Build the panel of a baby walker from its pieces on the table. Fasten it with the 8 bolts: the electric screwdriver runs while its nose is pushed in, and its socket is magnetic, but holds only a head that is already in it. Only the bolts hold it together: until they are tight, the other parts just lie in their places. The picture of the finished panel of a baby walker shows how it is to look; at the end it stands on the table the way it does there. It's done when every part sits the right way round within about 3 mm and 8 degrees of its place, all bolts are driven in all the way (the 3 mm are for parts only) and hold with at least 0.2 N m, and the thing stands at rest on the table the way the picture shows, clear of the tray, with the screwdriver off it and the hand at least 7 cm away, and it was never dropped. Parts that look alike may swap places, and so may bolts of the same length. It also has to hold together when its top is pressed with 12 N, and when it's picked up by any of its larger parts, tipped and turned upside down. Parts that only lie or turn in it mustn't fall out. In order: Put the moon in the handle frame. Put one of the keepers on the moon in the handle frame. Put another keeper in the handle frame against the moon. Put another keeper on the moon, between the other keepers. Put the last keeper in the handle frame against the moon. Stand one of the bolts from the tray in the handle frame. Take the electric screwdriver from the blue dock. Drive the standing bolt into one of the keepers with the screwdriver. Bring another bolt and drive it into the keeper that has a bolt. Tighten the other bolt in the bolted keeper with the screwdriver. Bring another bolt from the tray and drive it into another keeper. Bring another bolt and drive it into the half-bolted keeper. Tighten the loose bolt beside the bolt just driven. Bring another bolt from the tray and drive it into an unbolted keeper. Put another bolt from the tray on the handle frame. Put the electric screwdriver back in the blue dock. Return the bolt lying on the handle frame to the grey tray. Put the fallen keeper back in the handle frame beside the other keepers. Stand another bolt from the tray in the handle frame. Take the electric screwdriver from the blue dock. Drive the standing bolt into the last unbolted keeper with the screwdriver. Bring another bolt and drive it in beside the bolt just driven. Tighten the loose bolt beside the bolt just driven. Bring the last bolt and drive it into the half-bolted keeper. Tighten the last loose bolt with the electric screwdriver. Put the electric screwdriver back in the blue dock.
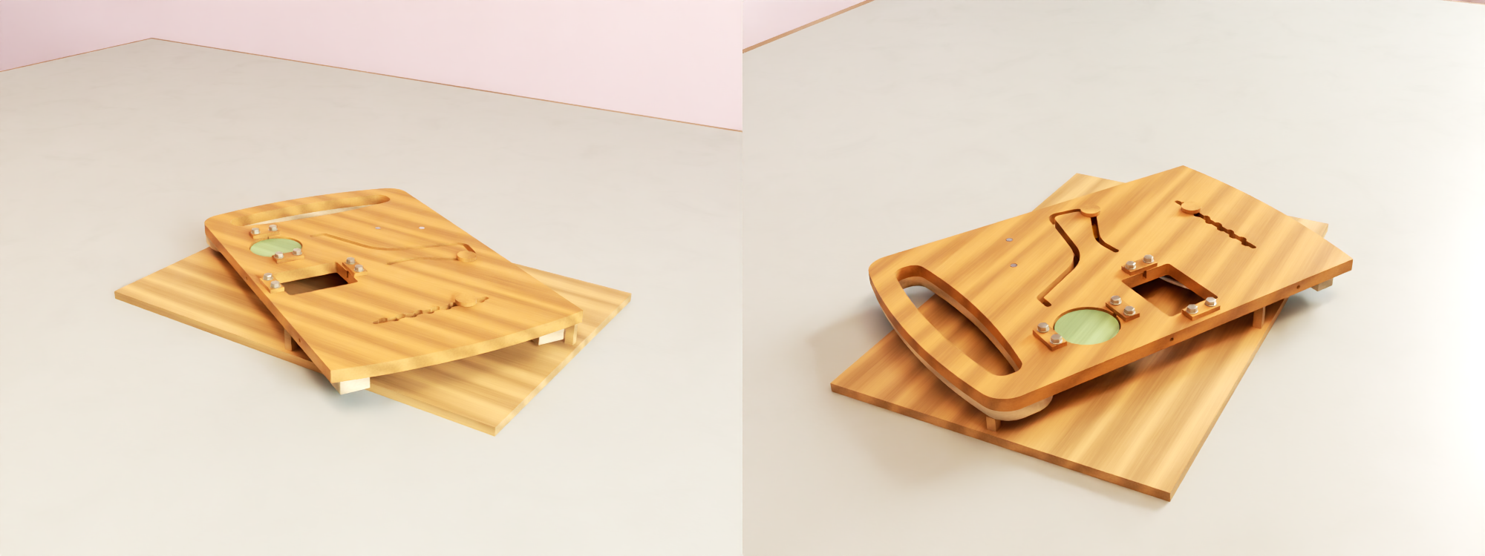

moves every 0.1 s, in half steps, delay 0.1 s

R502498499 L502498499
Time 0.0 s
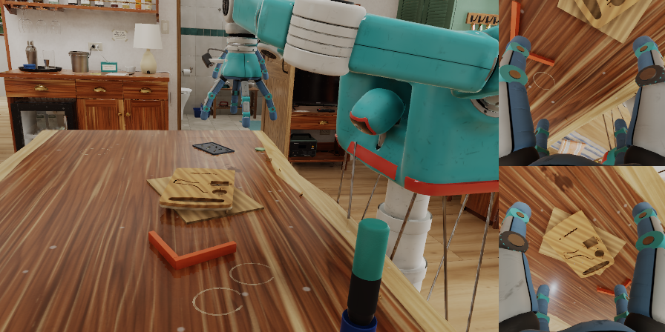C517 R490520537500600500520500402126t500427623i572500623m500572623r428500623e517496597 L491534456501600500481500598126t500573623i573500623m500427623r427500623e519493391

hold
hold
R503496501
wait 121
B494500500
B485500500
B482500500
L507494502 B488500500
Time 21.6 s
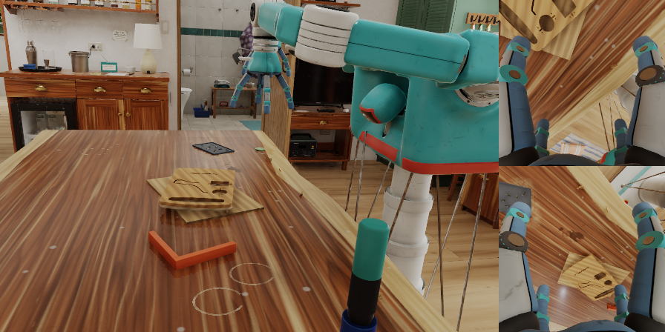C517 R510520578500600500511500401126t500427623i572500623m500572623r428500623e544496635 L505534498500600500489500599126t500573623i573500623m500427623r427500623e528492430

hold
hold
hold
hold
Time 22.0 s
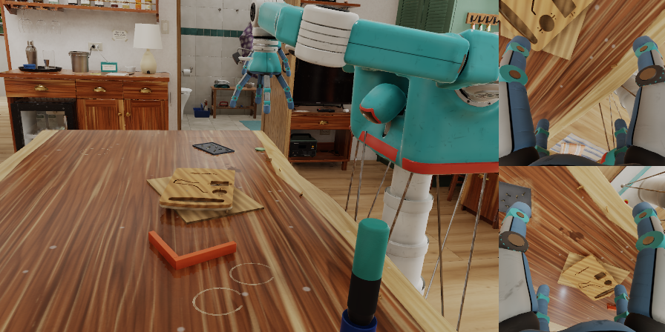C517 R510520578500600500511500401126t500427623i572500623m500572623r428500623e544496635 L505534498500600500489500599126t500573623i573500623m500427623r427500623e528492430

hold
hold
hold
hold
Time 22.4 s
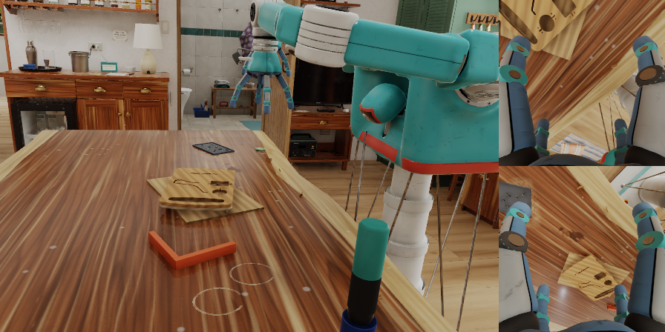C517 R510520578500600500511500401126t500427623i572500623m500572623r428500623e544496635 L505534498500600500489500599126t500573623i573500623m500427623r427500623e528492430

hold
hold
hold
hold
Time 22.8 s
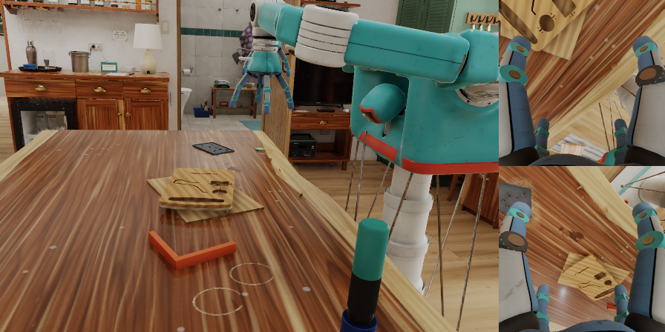C517 R510520578500600500511500401126t500427623i572500623m500572623r428500623e544496635 L505534498500600500489500599126t500573623i573500623m500427623r427500623e528492430

hold
hold
hold
hold
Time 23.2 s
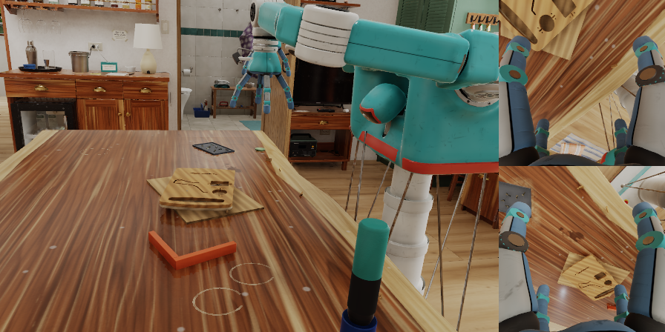C517 R510520578500600500511500401126t500427623i572500623m500572623r428500623e544496635 L505534498500600500489500599126t500573623i573500623m500427623r427500623e528492430

hold
hold
hold
hold
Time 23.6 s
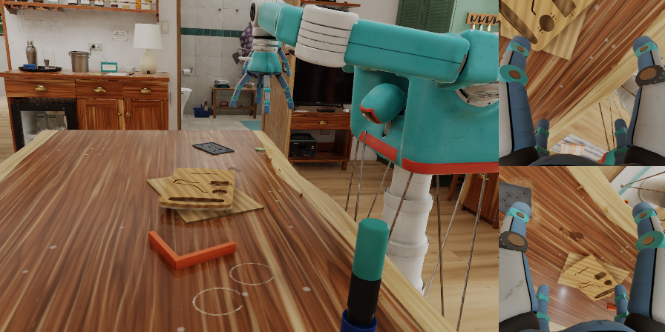C517 R510520578500600500511500401126t500427623i572500623m500572623r428500623e544496635 L505534498500600500489500599126t500573623i573500623m500427623r427500623e528492430

hold
hold
hold
hold
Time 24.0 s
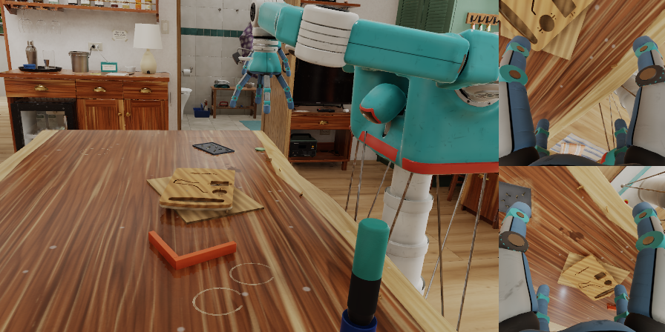C517 R510520578500600500511500401126t500427623i572500623m500572623r428500623e544496635 L505534498500600500489500599126t500573623i573500623m500427623r427500623e528492430

hold
hold
hold
hold
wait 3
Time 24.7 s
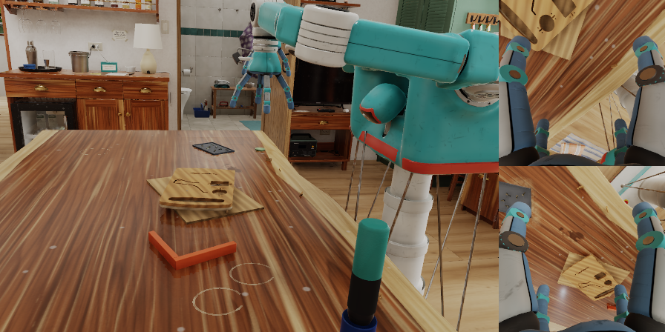C517 R510520578500600500511500401126t500427623i572500623m500572623r428500623e544496635 L505534498500600500489500599126t500573623i573500623m500427623r427500623e528492430

hold
hold
hold
hold
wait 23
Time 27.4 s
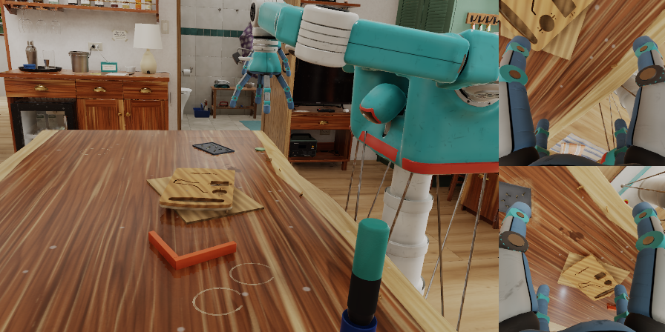C517 R510520578500600500511500401126t500427623i572500623m500572623r428500623e544496635 L505534498500600500489500599126t500573623i573500623m500427623r427500623e528492430

hold
hold
hold
hold
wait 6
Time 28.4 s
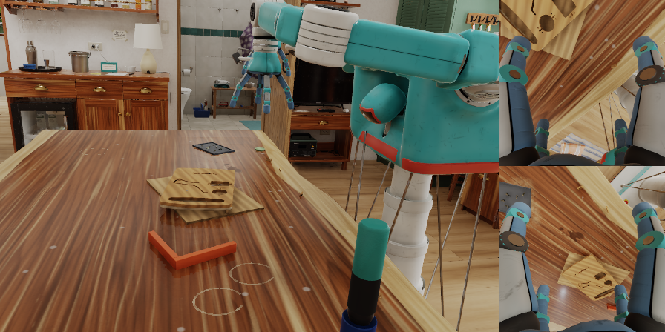C517 R510520578500600500511500401126t500427623i572500623m500572623r428500623e544496635 L505534498500600500489500599126t500573623i573500623m500427623r427500623e528492430

hold
hold
hold
hold
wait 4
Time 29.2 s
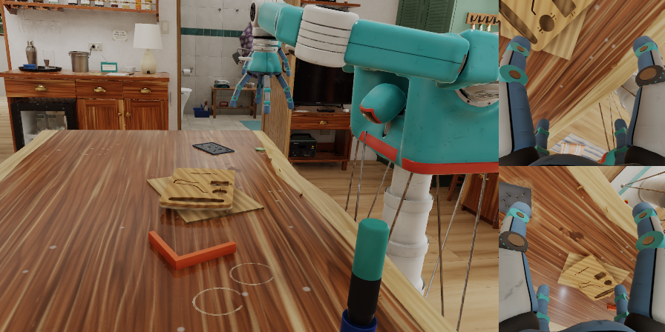C517 R510520578500600500511500401126t500427623i572500623m500572623r428500623e544496635 L505534498500600500489500599126t500573623i573500623m500427623r427500623e528492430

hold
hold
hold
hold
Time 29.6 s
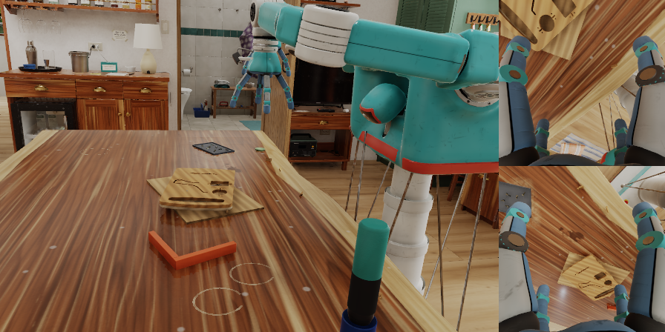C517 R510520578500600500511500401126t500427623i572500623m500572623r428500623e544496635 L505534498500600500489500599126t500573623i573500623m500427623r427500623e528492430

hold
hold
hold
hold
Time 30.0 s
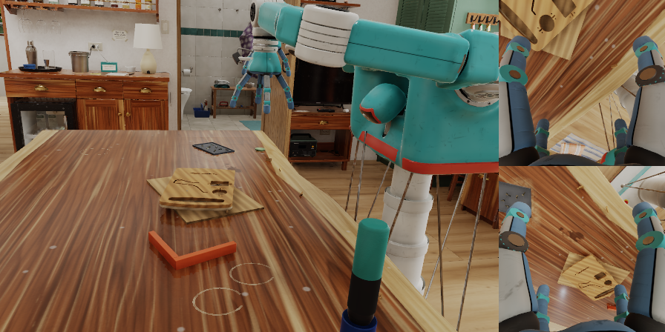C517 R510520578500600500511500401126t500427623i572500623m500572623r428500623e544496635 L505534498500600500489500599126t500573623i573500623m500427623r427500623e528492430

hold
hold
hold
hold
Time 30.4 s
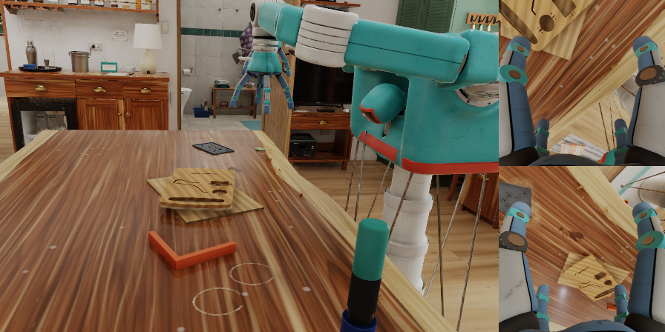C517 R510520578500600500511500401126t500427623i572500623m500572623r428500623e544496635 L505534498500600500489500599126t500573623i573500623m500427623r427500623e528492430

hold
hold
hold
hold
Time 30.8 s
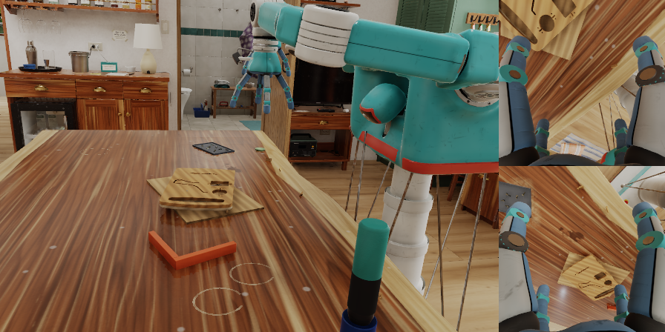C517 R510520578500600500511500401126t500427623i572500623m500572623r428500623e544496635 L505534498500600500489500599126t500573623i573500623m500427623r427500623e528492430

hold
hold
hold
hold
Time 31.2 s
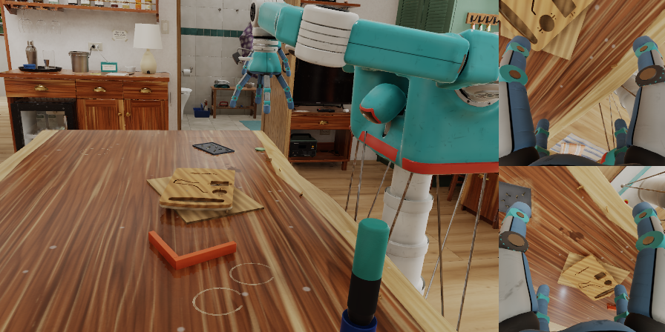C517 R510520578500600500511500401126t500427623i572500623m500572623r428500623e544496635 L505534498500600500489500599126t500573623i573500623m500427623r427500623e528492430

hold
hold
hold
hold
